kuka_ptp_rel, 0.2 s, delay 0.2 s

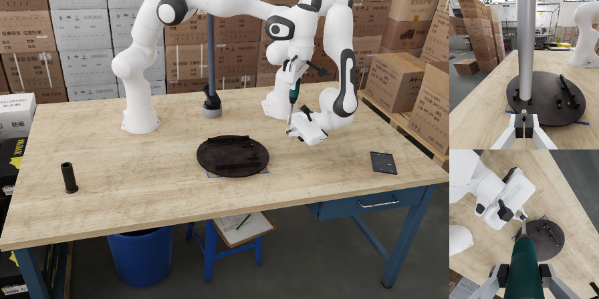R joints 54 26 1 78 -1 75 7, 459 208 356, 0 0 -100, 75 -67 0, 36. L joints -17 21 10 145 84 80 15, 459 217 137, 9 -99 -14, -100 -9 0, 2. Camera 1710 -426 961, -80 23 -56, 26 97 4

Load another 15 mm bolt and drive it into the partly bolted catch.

R: PTP_REL {A1 -0.02, A2 0.15, A3 0.05, A4 0.93, A5 -0.03, A6 -1.09, A7 0.04}
R: GRIP(26.6)
L: GRIP(0.1)
